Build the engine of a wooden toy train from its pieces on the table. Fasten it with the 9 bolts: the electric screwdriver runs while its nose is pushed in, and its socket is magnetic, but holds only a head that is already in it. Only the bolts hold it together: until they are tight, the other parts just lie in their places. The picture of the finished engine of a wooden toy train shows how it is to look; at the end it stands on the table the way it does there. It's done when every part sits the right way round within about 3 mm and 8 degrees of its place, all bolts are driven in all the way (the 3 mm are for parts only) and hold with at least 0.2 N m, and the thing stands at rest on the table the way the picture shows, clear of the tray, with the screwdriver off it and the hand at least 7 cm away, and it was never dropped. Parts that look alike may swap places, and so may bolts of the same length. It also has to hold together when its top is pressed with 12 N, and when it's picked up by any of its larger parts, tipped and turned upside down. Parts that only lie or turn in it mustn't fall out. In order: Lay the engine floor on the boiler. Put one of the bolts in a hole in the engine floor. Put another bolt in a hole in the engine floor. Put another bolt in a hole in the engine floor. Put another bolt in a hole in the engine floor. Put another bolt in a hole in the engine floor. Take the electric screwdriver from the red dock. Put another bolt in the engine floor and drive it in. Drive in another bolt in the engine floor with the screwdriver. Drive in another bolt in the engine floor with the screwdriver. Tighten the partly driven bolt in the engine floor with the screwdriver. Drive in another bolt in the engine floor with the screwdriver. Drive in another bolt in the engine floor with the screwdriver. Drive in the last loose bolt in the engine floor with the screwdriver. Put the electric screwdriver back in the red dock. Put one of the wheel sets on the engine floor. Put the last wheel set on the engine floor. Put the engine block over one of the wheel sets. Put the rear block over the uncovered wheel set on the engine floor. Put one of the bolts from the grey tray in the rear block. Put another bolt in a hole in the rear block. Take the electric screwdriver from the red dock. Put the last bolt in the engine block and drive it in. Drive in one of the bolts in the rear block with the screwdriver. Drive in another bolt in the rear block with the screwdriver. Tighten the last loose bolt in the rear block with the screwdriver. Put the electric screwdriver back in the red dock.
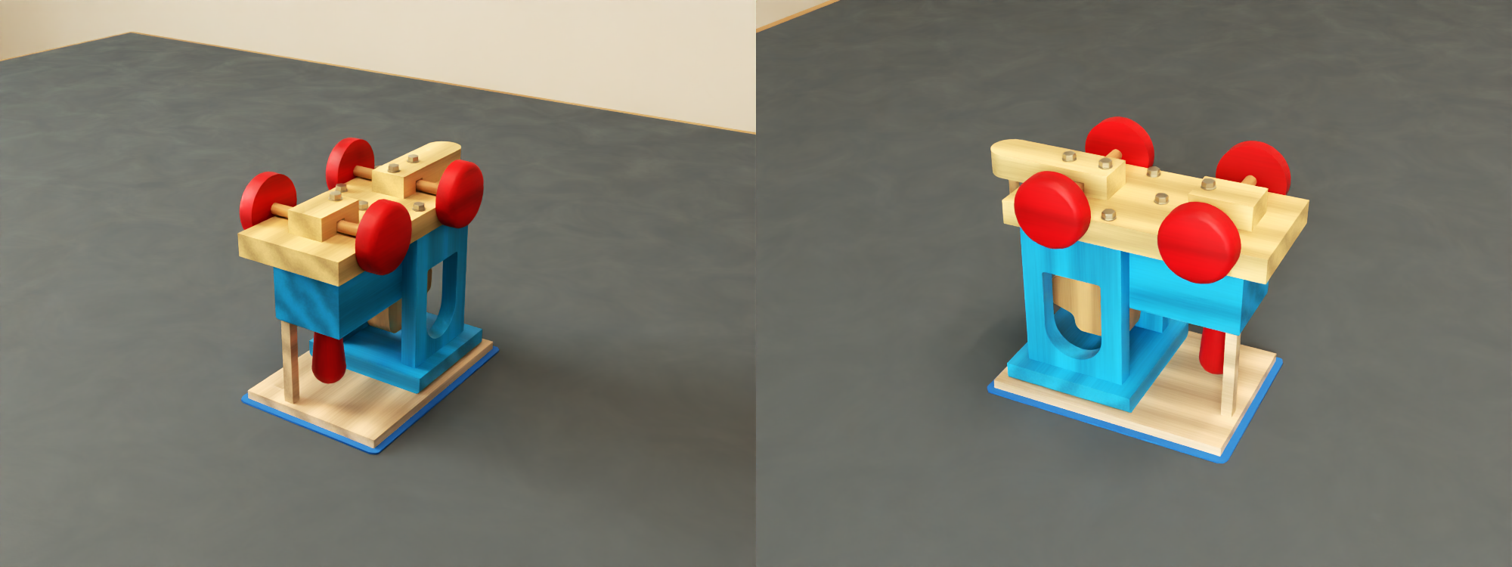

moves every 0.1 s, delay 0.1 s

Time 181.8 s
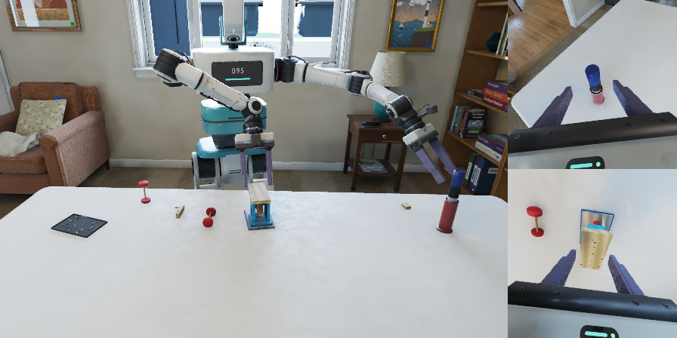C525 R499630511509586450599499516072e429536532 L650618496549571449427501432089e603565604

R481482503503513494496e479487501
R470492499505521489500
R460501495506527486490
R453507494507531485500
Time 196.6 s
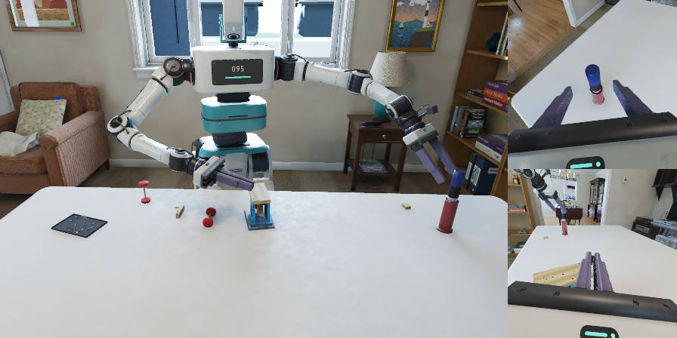C525 R497625493592515463462504407006e376603561 L650618496549571449427501432089e603564604

R500505500
hold
hold
hold
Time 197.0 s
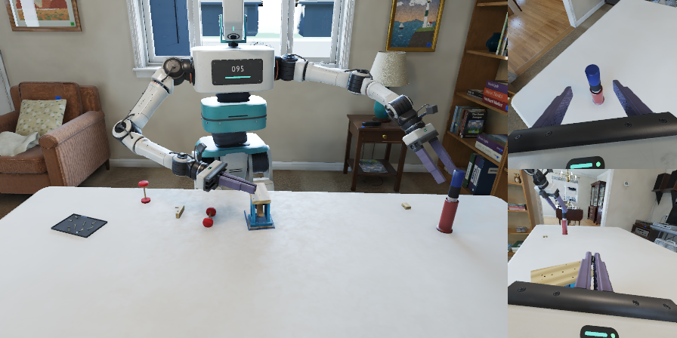C525 R498627493592515463462504407006e377604562 L650618496549571449427501432089e603564604

R500500500499500500500
hold
hold
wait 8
R504501501
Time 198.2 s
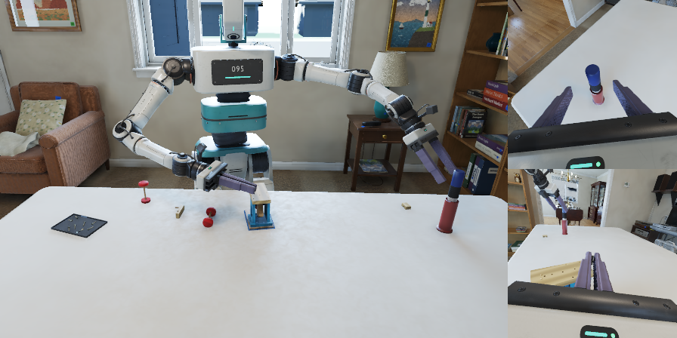C525 R498627493592514463462503407006e377604562 L650618496549571449427501432089e603564604

R509502503
R515502505
R519502506
R520504506
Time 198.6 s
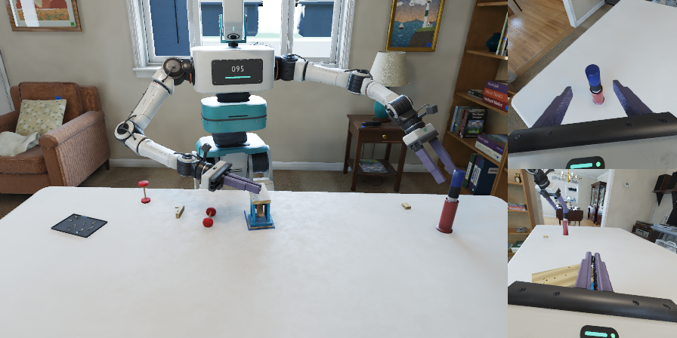C525 R503628494592514463462503407006e379605561 L650618496549571449427501432089e603564604

R518504505
R512505504
R506506503
R501506500
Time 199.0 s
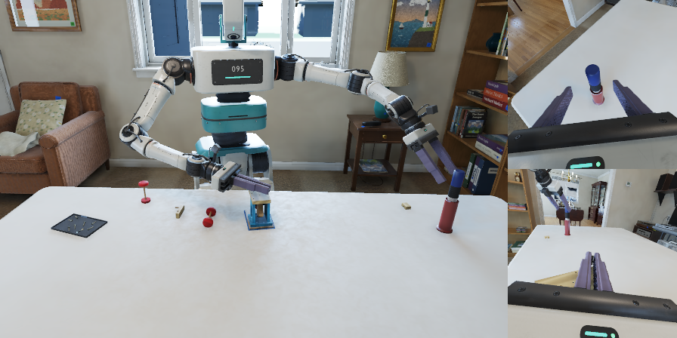C525 R509630497592514463462503407006e384607559 L650618496549571449427501432089e603564604

R500504500
R500503500
R500502500
R500502500
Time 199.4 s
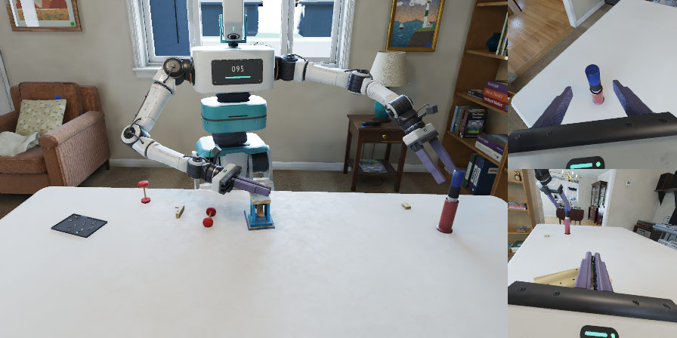C525 R509632497592514463462503407006e385608561 L650618496549571449427501432089e603564604

R500502500
R499502499
R499502499
R500503500
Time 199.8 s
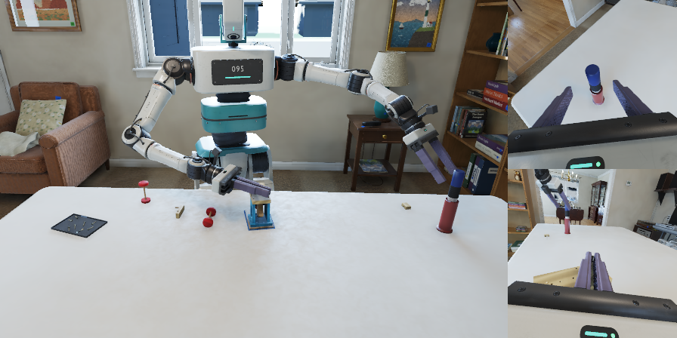C525 R509632496592514463462503407006e385609561 L650618496549571449427501432089e603564604

hold
R500503501
hold
hold
hold
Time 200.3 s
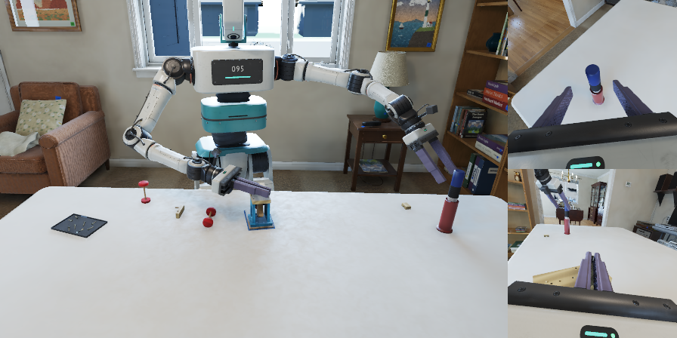C525 R509632496592514463462503408006e386610562 L650618496549571449427501432089e603564604

hold
R500502500
R500500500
R501499501
hold
R500499501
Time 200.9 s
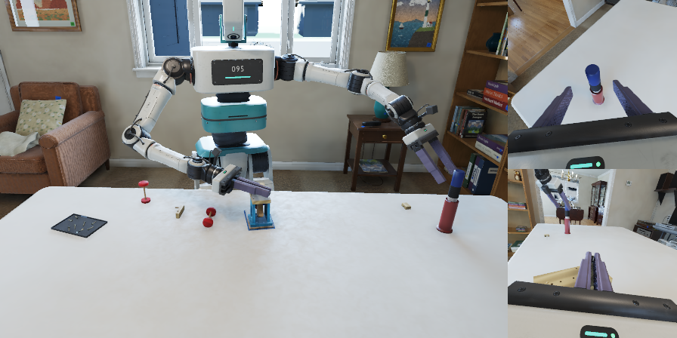C525 R509632497592514463462503407006e385609561 L650618496549571449427501432089e603564604

R499501500
R500503500
R500503500
R500502500
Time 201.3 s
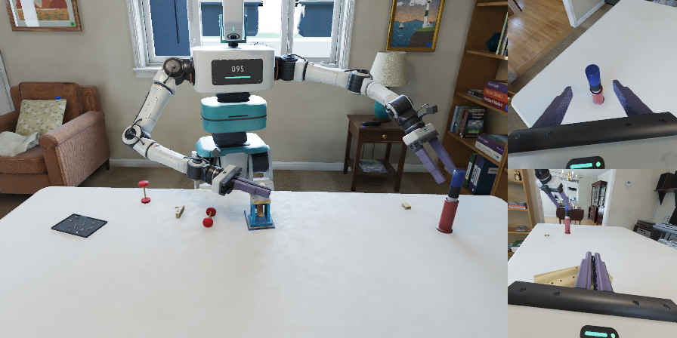C525 R509633497592514463462503407006e385609562 L650618496549571449427501432089e603564604

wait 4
R500500500500500500507
hold
R500501500500500500514
R501501500500500500506
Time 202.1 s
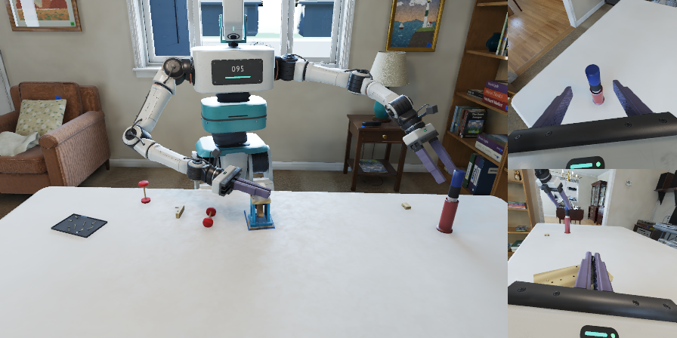C525 R509633497592514463462503407016e386610562 L650618496549571449427501432089e603564604

hold
R500500500500500500497
hold
hold
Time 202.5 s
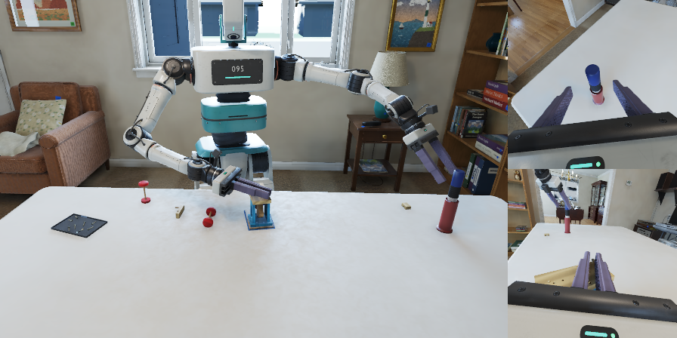C525 R509634497592514463462503407012e386610562 L650618496549571449427501432089e603564604

hold
hold
hold
R500500500500500500503
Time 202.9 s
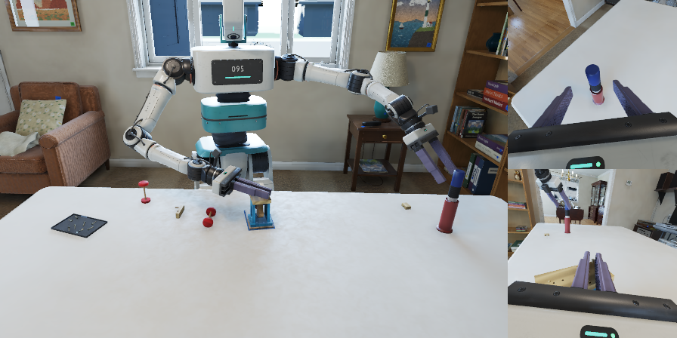C525 R509634497592514463462503407017e386610562 L650618496549571449427501432089e603564604

hold
hold
hold
hold
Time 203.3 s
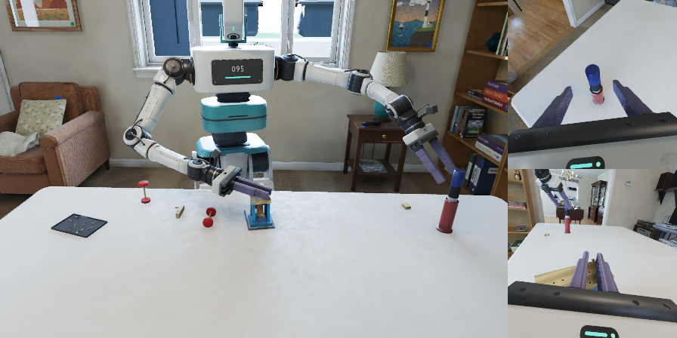C525 R509634497592514463462503407015e386610562 L650618496549571449427501432089e603564604

R500500500500500500497
hold
hold
hold
